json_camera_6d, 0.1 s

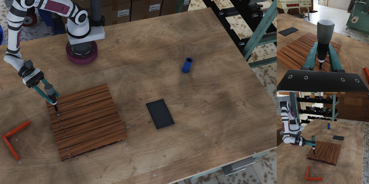R -362 23 1164, 71 70 -1, -63 63 -45, 30. Camera 1210, 8 -52 -85
{"arm": {"position": [-0.362, 0.023, 1.164], "rotation": [0.314, -0.328, -0.891, -0.629, 0.632, -0.454], "gripper": 0.030}}

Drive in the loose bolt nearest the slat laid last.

{"arm": {"position": [-0.363, 0.024, 1.166], "rotation": [0.314, -0.327, -0.891, -0.627, 0.633, -0.454], "gripper": 0.000}}
